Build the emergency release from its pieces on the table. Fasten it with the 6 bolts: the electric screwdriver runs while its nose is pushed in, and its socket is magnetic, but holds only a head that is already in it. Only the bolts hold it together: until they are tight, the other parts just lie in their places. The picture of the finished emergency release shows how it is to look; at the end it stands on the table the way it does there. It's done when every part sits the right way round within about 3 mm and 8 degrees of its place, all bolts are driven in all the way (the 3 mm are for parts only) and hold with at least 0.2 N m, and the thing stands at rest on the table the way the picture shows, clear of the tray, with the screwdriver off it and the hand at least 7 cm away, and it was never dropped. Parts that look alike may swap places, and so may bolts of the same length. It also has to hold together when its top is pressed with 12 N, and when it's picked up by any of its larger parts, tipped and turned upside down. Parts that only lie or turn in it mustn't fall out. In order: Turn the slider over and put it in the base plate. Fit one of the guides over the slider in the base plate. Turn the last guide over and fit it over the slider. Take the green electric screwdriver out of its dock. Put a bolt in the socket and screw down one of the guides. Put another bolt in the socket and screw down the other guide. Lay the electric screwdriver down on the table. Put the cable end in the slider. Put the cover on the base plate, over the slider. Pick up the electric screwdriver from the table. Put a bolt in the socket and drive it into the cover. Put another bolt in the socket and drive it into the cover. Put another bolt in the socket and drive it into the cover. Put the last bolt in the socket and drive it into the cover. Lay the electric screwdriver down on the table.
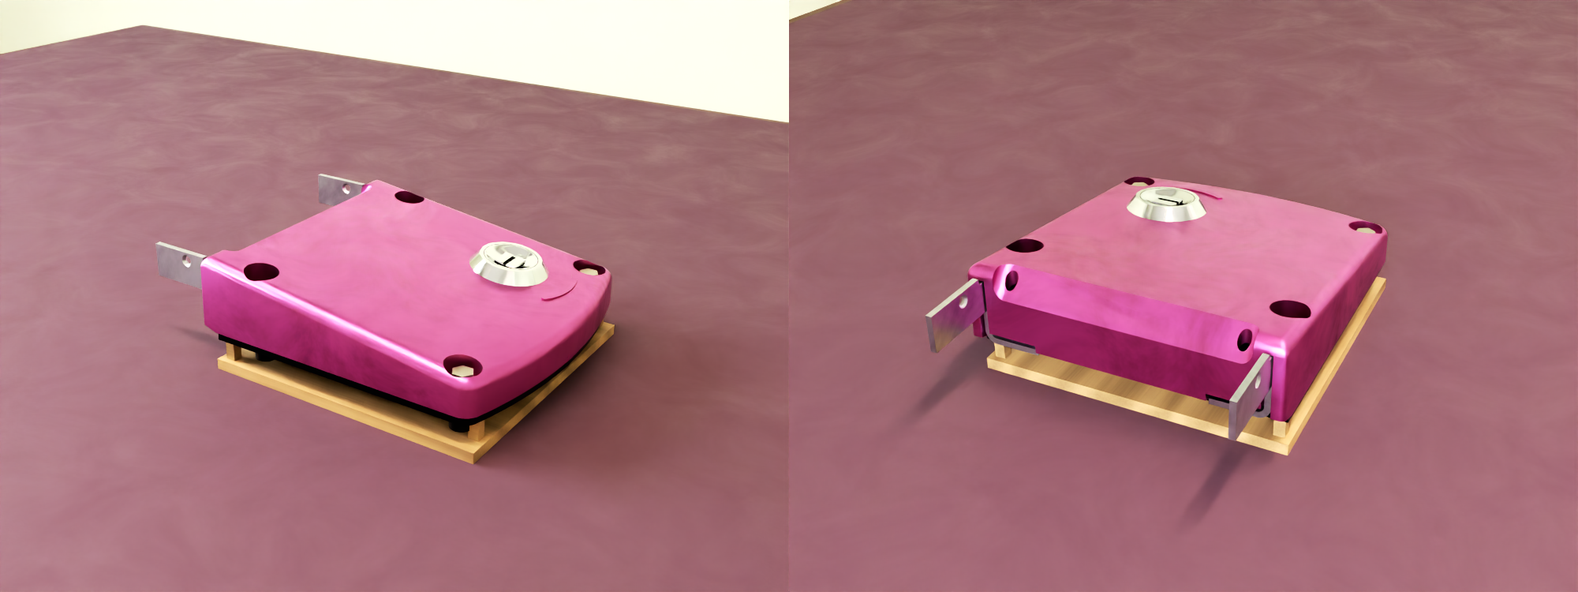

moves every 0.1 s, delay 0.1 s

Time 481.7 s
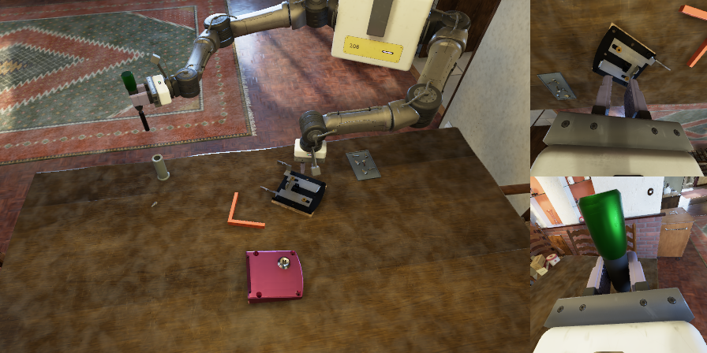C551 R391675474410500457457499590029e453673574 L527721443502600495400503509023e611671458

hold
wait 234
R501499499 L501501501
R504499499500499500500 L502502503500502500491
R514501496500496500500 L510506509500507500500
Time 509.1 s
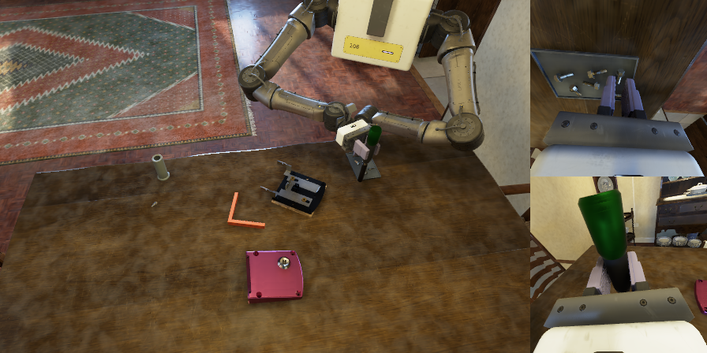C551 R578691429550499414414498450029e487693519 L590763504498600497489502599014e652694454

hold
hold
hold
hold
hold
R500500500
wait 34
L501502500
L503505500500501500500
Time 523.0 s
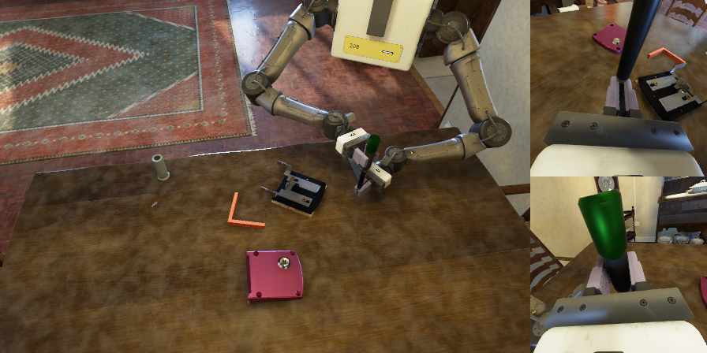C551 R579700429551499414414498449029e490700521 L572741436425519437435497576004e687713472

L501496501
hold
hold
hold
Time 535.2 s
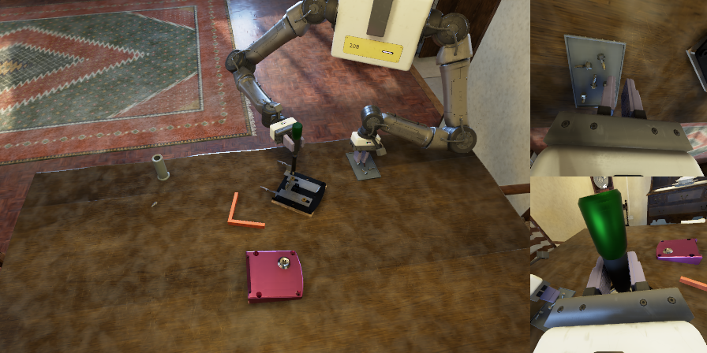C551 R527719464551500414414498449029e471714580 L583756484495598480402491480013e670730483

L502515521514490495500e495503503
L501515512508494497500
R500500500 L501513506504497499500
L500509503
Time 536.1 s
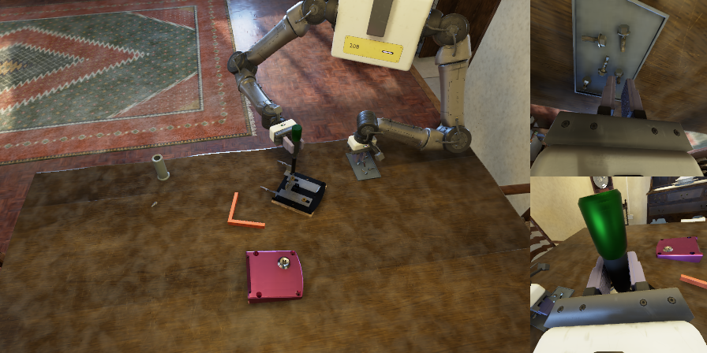C551 R527721464551500414414498449029e473716581 L584764491502600498406501467013e669734487

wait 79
L499503502502499502500
L498505505503499504500
R500501500 L499509506504499505500
R500503500 L499511505503499504500
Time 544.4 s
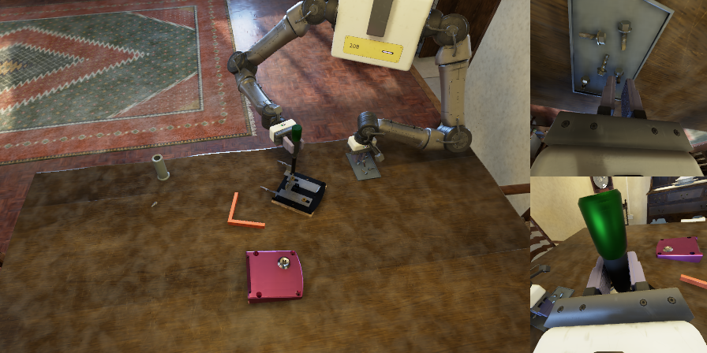C551 R527721464551500414414498449029e473716581 L584765493498600501406499466013e670734488

R500504499 L499510502502499503500
R500504499 L499507501
L499504500
R500502500
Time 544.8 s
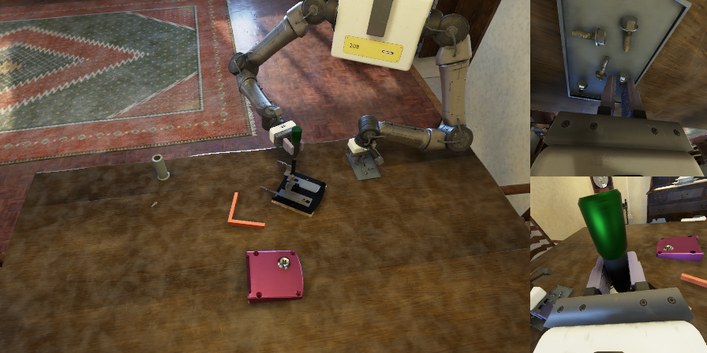C551 R527723464551500414414498449029e474718582 L584769494495600504406497465013e672735490

hold
hold
hold
L500500500500500500486
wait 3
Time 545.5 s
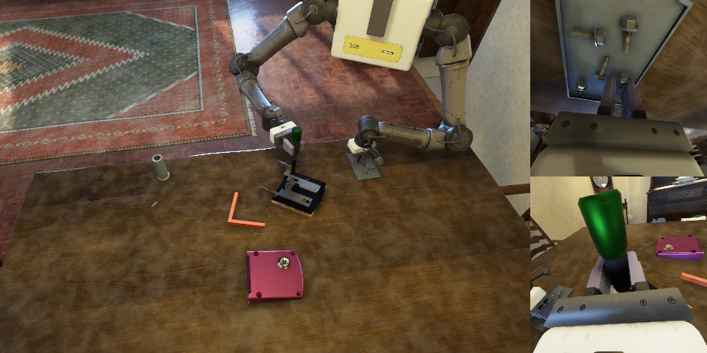C551 R527723464551500414414498449029e474718582 L584769494495600504406497465013e672735491

hold
hold
hold
hold
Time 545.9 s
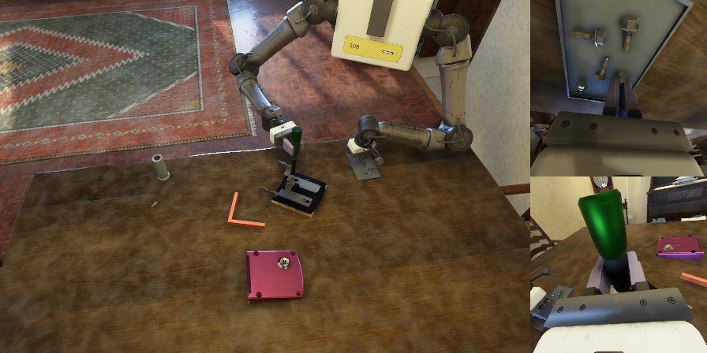C551 R527723464551500414414498449029e474718582 L584769494495600504406497465004e672735491

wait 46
R500501499
R500503499
R500503500
hold
R500501500
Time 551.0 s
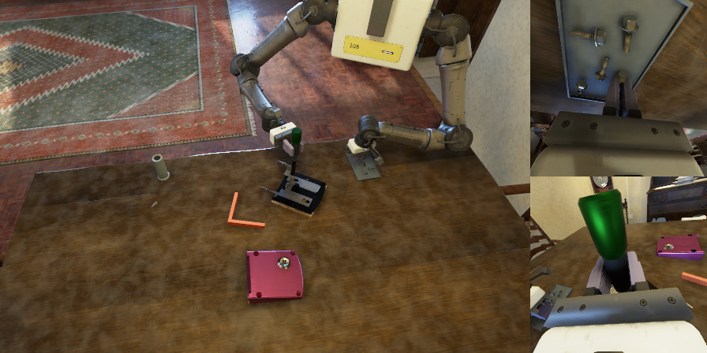C551 R527724464551500414414498449029e475719582 L584769494495600504406497465004e672735491

R500501500
hold
R500500500
hold
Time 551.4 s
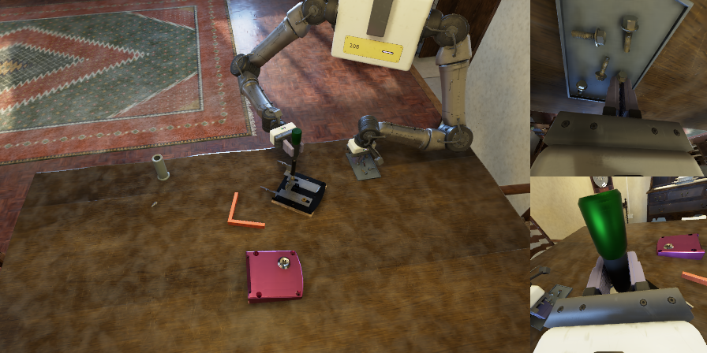C551 R527725464551500414414498449029e476720582 L584769494495600504406497465004e672735491

hold
hold
R500501500
R500502500
R500503500
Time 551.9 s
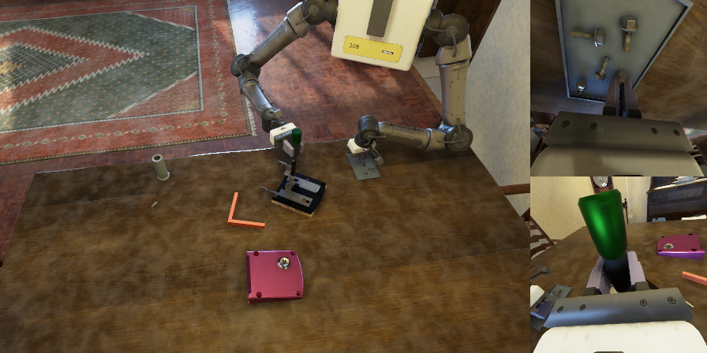C551 R527725464551500414414498449029e476720582 L584769494495600504406497465004e672735491

R499503500
R499503500
R499503500
R500502500
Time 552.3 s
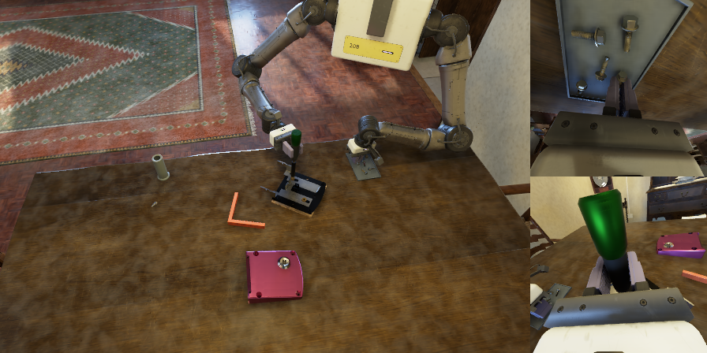C551 R527727464551500414414498449029e477721583 L584769494495600504406497465004e672735491

hold
hold
hold
hold
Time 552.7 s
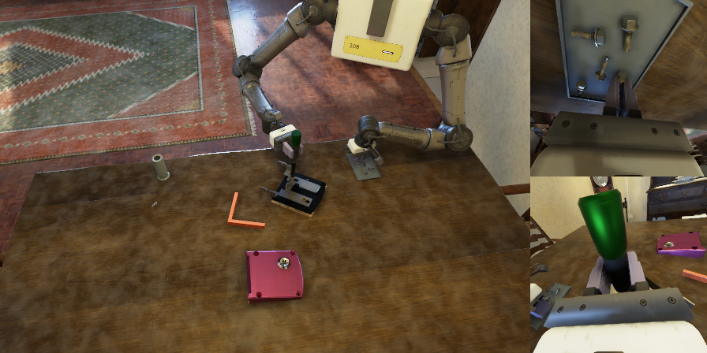C551 R527727464551500414414498449029e477722583 L584769494495600504406497465004e672735491

R500500500
R500501500
R500502499
R500502499
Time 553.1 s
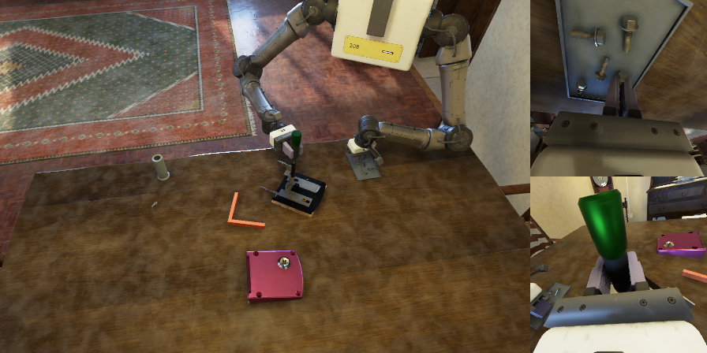C551 R527728464551500414414498449029e478722583 L584769494495600504406497465004e672735491

R500502500
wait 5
R500502500
hold
R500503500
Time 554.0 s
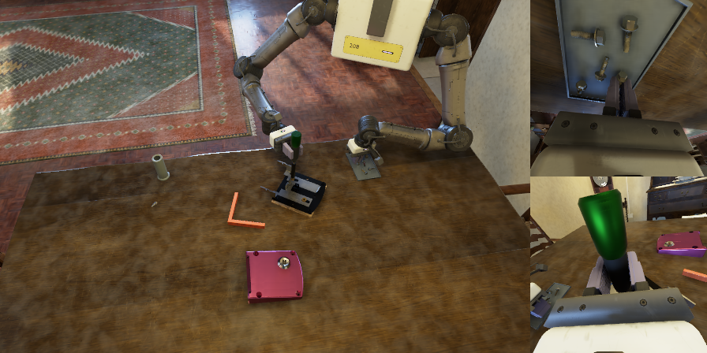C551 R527728464551499414414498449029e478723583 L584769494495600504406497465004e672735491

hold
R500503500
hold
hold
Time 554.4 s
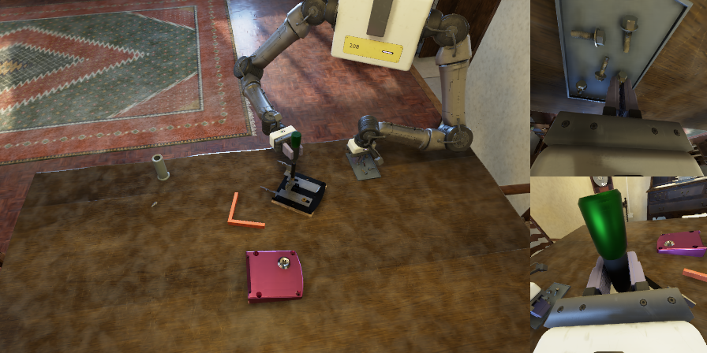C551 R527729464551499414414498449029e479723583 L584769494495600504406497465004e672735491

R500503500
hold
hold
hold
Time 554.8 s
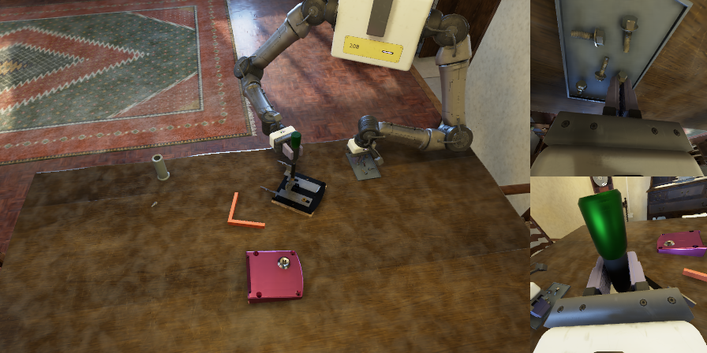C551 R527729464551499414414498449029e479723583 L584769494495600504406497465004e672735491

R500503500
hold
hold
hold
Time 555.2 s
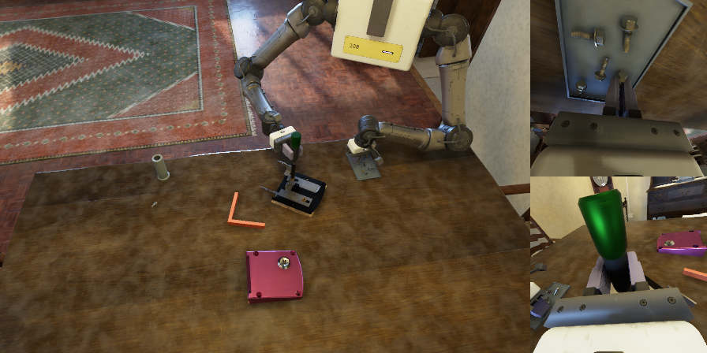C551 R527729464551499414414499449029e479724583 L584769494495600504406497465004e672735491

R500503500
hold
hold
hold
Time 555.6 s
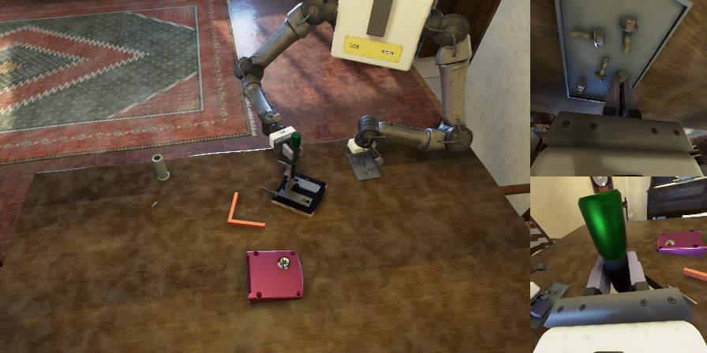C551 R527729464551499414414499449029e479724583 L584769494495600504406497465004e672735491

hold
hold
hold
Re509509503
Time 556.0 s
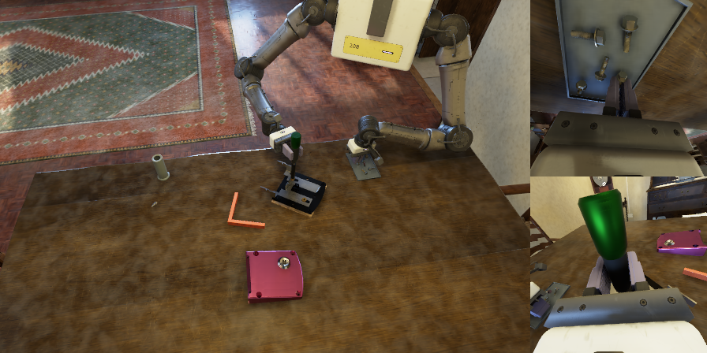C551 R527729464551500414414499449029e479724583 L584769494495600504406497465004e672735491

R500503500
hold
hold
R500503500
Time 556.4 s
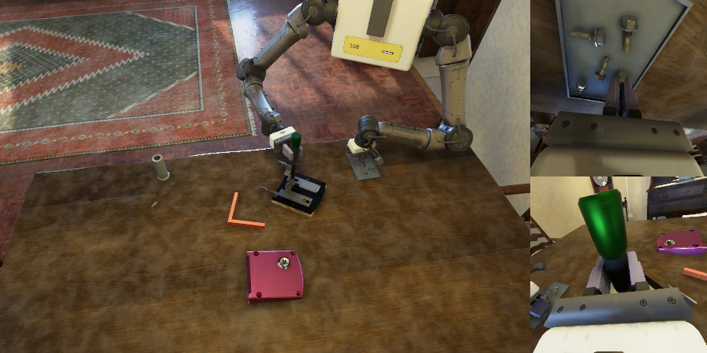C551 R527730464551499414414499449029e481726584 L583769494495600504406497465004e672735491

hold
hold
R500503500
hold
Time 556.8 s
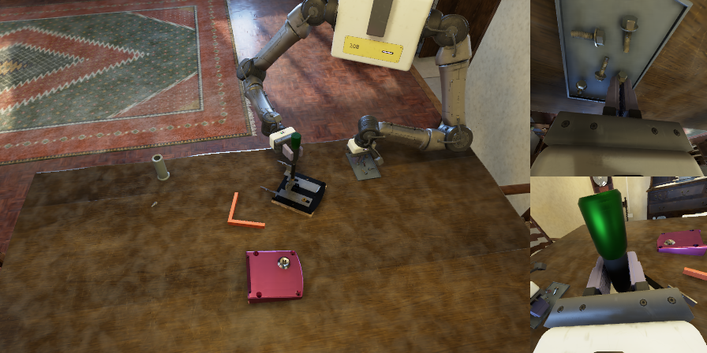C551 R527730464551500414414499449029e482726584 L583769494495600504406497465004e672735491

hold
hold
hold
hold
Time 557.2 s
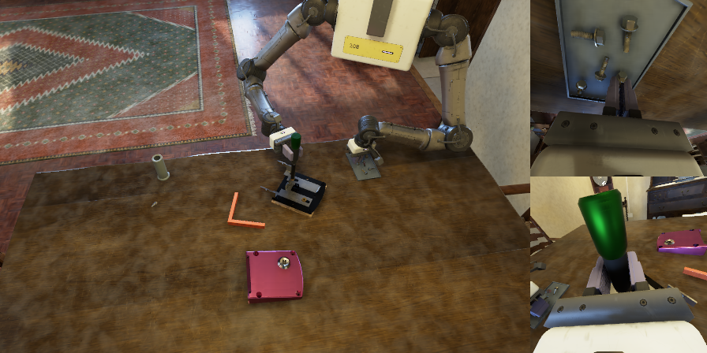C551 R527730464551500414414498449029e482726584 L584769494495600504406497465004e672735491

R500503500
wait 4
R501503500
hold
hold
R500503500
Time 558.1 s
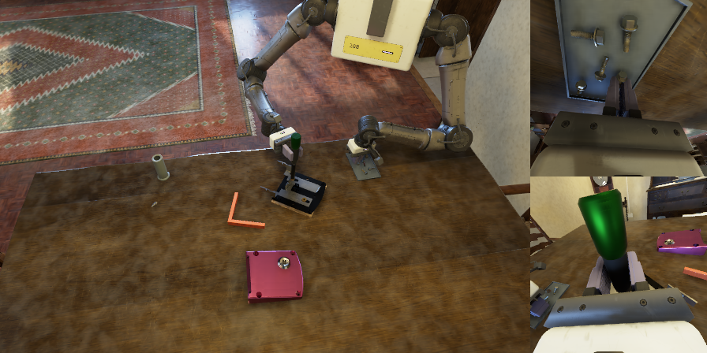C551 R527730464551499414414499449029e482727584 L583769494495600504406497465004e672735491

hold
hold
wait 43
L500499500
L500498500
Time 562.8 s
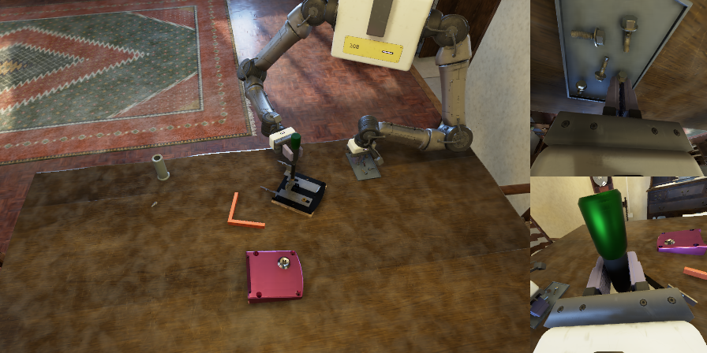C551 R527730464551499414414499449029e482727584 L583769494495600504406497465004e672735490

R500499500 L500493499499500500500
R500495500 L500487498498501500500
R500488500 L498481491494503500500
R500478500 L497477481489507501500
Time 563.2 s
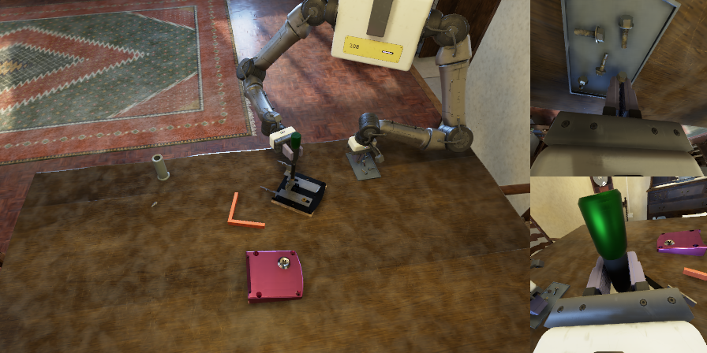C551 R527729464551500414414498449029e481726584 L583765493495600502406496466004e671735489

R501467498 L494476471483510502500
R502461496 L494479466480511502500
R509462493499499500500 L494483463478512503500
R517468488 L494485462476513503500
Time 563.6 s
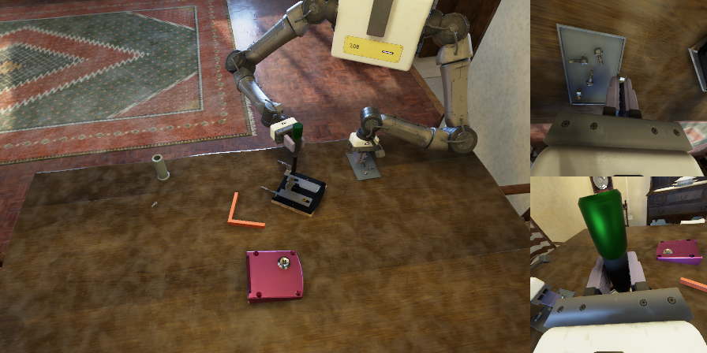C551 R528716463551499414414498449029e471714580 L581756482491597478403487482004e670729481

R527476482 L494487460475514503500
R532483478 L493488459475514503500
R536487476500500500500 L492489459475514503500
R537490475 L492490462476513503500
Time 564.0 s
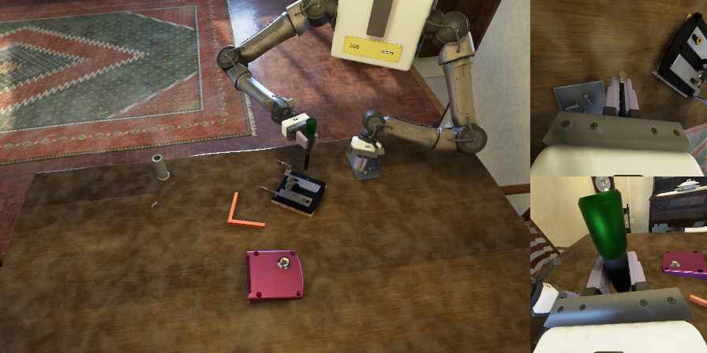C551 R539707455551499414414498449029e464700564 L578750467479583448402480508004e672722474

R537490475 L491491463477513503500
R537489474 L490491463476514503500
R537487475500500499500 L490492463476514504500
R537488475 L492495465477513504500
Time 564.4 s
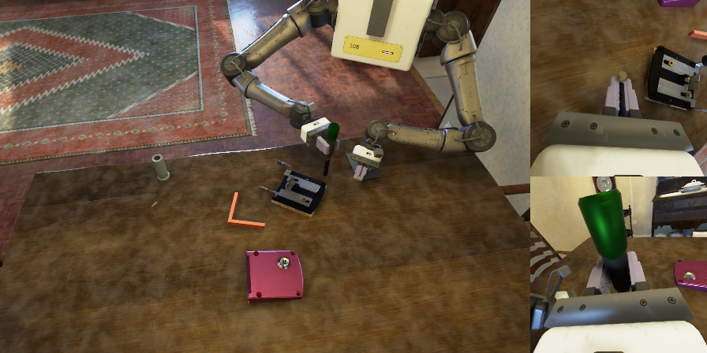C551 R555702444551499414414498449029e470696544 L575747453464560429407484533004e675716469

R537488476 L494497467478512503500
R537488476 L493499468478512503500
R534491477 L494499473482510503500
R530496480 L496498482488507502500
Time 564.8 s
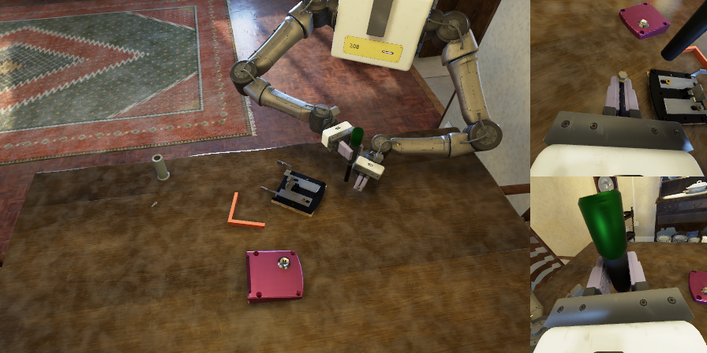C551 R570698434551498414414499449029e479693527 L572747440449534421415494553004e679713468

R522502486 L498497491494504501500
R512508493
R504510497 L500499500
R501507499
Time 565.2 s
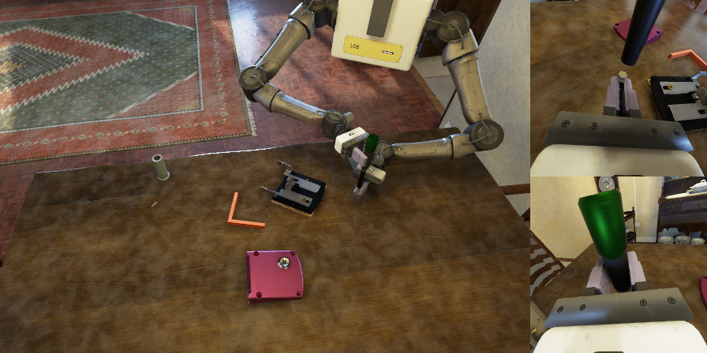C551 R578699429551498414414499449029e488694519 L572746436444527422418497557004e679712468

R501503500
hold
hold
L500500500499500500500
hold
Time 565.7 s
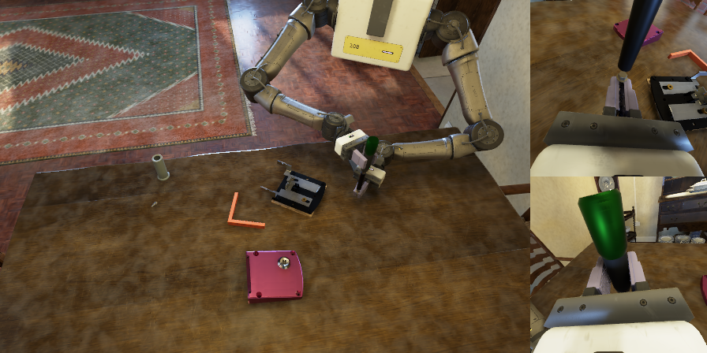C551 R578701429551498414414499449029e488696520 L572746436444527422418497557004e680713468

hold
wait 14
L500499499
L499496499
L499493498
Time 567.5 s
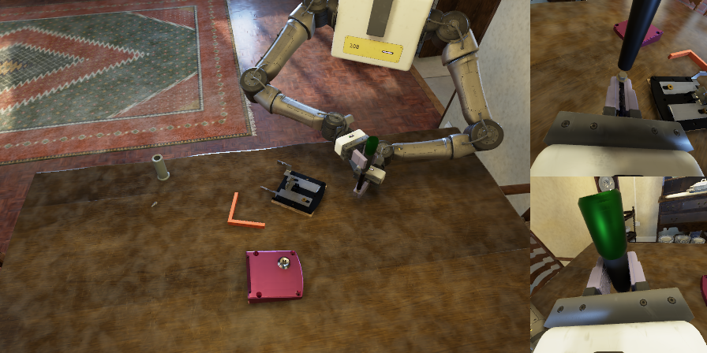C551 R578701429551498414414499449029e488696520 L572746436444527421418497557004e679713468

L499492499
L500494499
L500495499
L500496499
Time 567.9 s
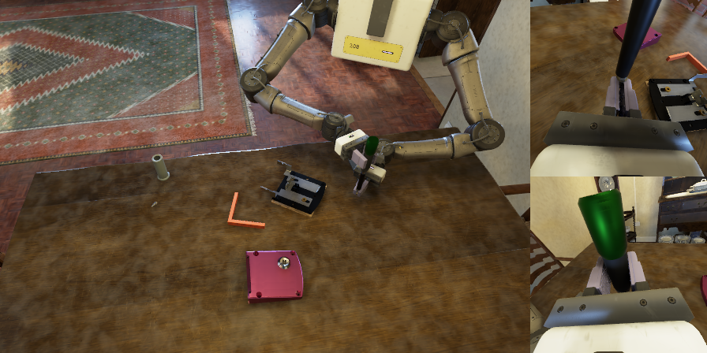C551 R578701429551498414414499449029e488696520 L572743436444527421418497557004e680711467

L500495499
hold
L500496500
L501496500
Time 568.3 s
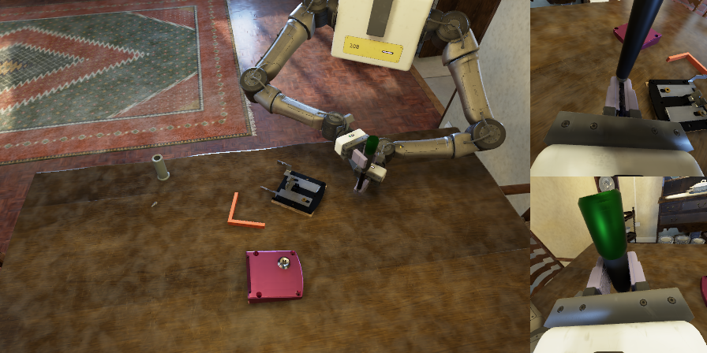C551 R578700429551498414414499449029e488696520 L572742436444527421418498557004e680711467

L501496500
L500496500
L500496501
L500495501
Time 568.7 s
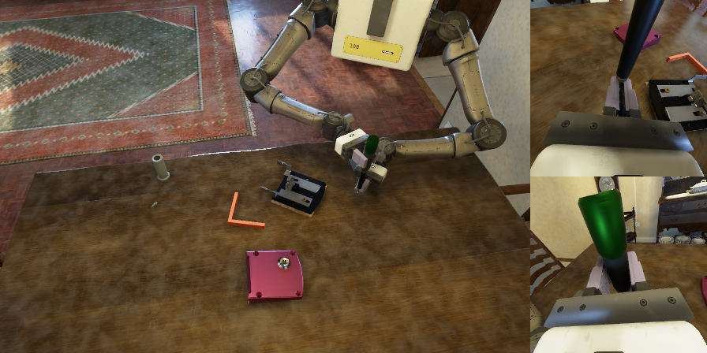C551 R578700429551498414414499449029e488695519 L572741436444527421418497557004e680710467

hold
R500502500
hold
hold
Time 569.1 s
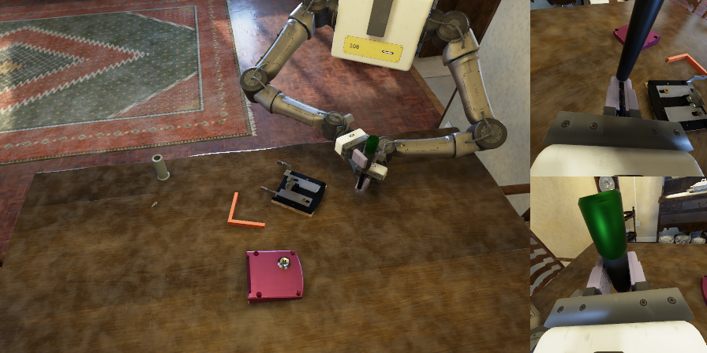C551 R578700429551498414414499449029e488695519 L572741436444527421418497557004e680710467

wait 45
L500499500500500500517
hold
hold
hold
hold
hold
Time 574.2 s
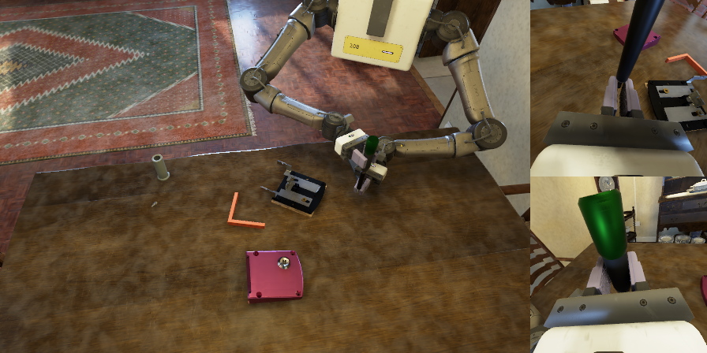C551 R578700429551498414414499449029e488696520 L572741436444527421418497557013e680710467

hold
hold
hold
R499498499
R496497497 L503500503
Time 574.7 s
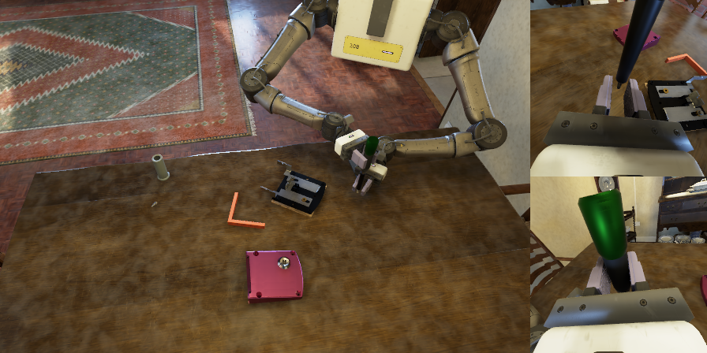C551 R578701429551498414414499449029e488696520 L572740436444527421418497557021e680710467

R490496495 L506500507
R481499497 L507500510
R470504502 L506500510
R461510508 L505500507
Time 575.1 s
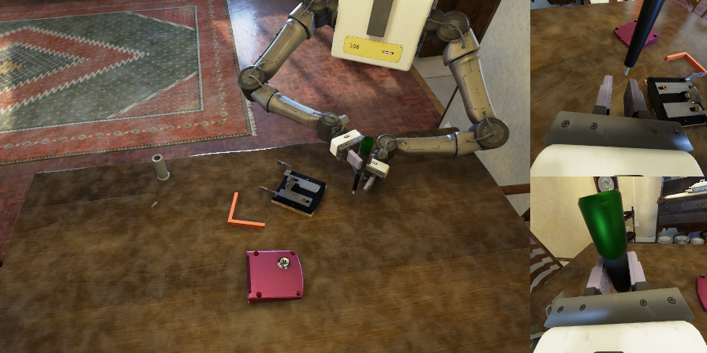C551 R571701428551498414414499449029e484695523 L575740439444527421418497557021e683711468

R455514513 L503500504
R453516515 L502500502
R454516515
R457515514
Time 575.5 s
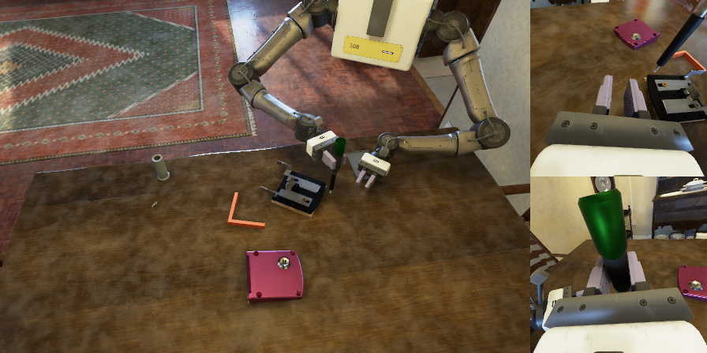C551 R554706433551498414414499449029e477699534 L576740441444527421418497557021e684711468

R458516513
R465519511
R476524507
R488524503
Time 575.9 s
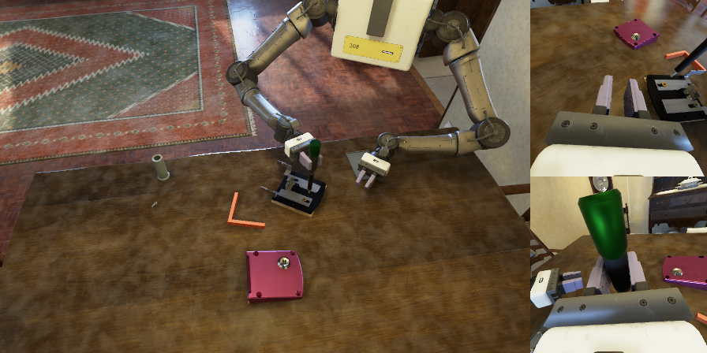C551 R538714438551499414414499449029e474708550 L575740441444527421418497557021e684711468

R494521501
R496515501500501500500 L500499499
R498508501
R499503499
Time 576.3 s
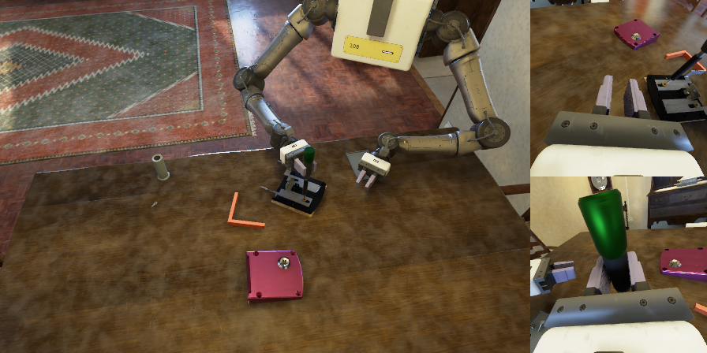C551 R535722439551499414414499449029e480719556 L576740441444527421418497557021e684711468

R499500499
hold
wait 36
R500499499
R501499499
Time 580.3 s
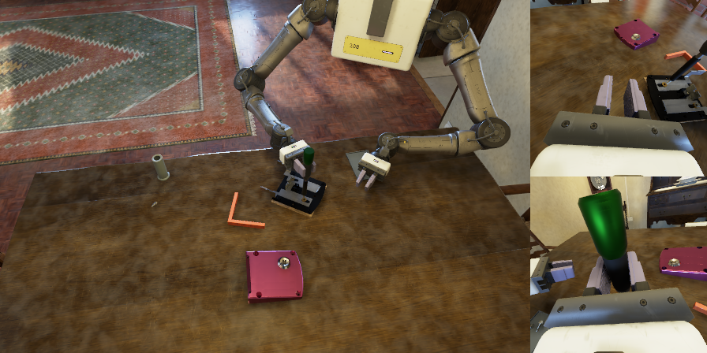C551 R535722439551499414414499449029e481720556 L576740441444527421418497557021e684711468

R501500498
R502501498
hold
R501500499
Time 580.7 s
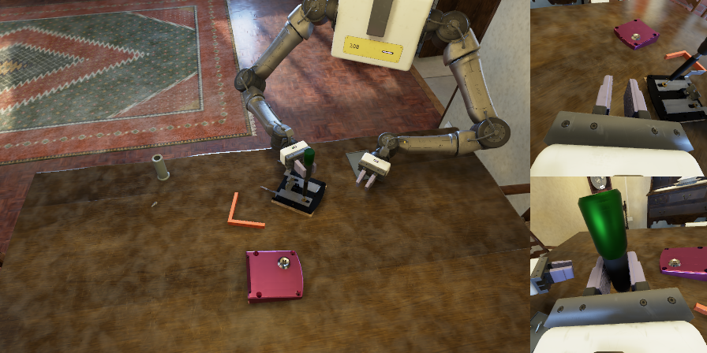C551 R536723438551499414414499449029e481720556 L576740441444527421418497557021e684711468

R501500500
hold
R500500500
hold
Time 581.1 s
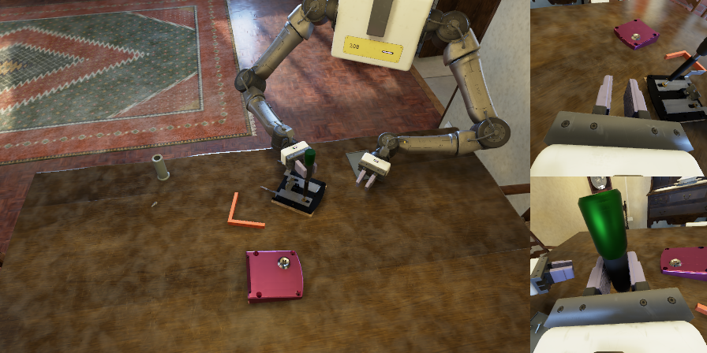C551 R536723438551499414414499449029e481720556 L576740441444527421418497557021e684711468

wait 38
R500500500
hold
R500500501
hold
hold
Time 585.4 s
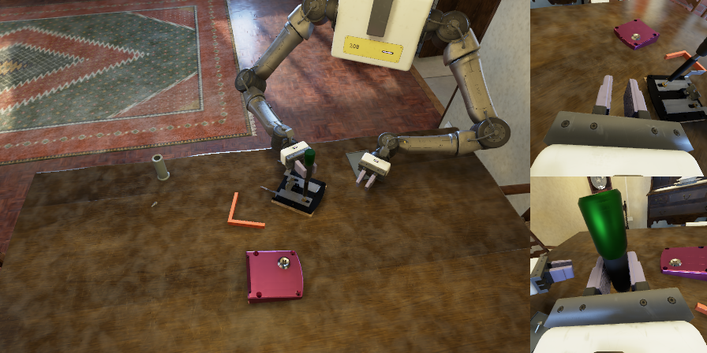C551 R536723439551499414414499449029e482720556 L576740441444527421418497557021e684711468

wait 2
R500500499
R500501500
R500502500
R500502500
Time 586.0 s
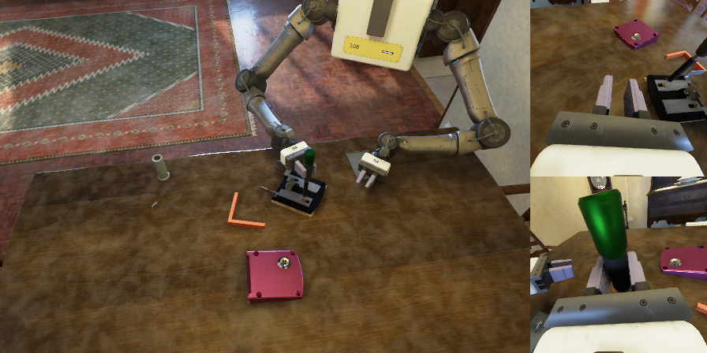C551 R536724439551499414414499449029e482721556 L576740441444527421418497557021e684711468

R500501499
R500502500
hold
hold
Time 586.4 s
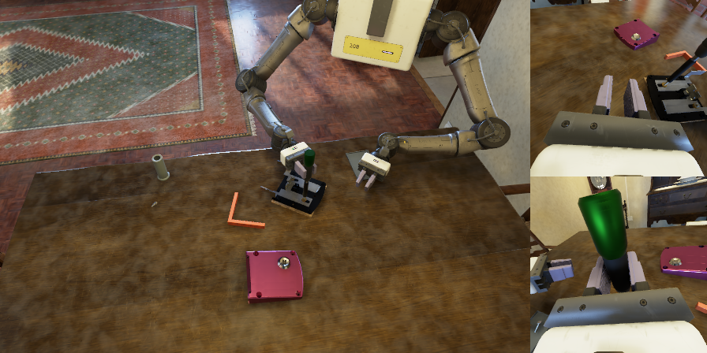C551 R536724439551499414414499449029e482721556 L576740441444527421418497557021e684711468

R500502500
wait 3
R500498500
R500494500
hold
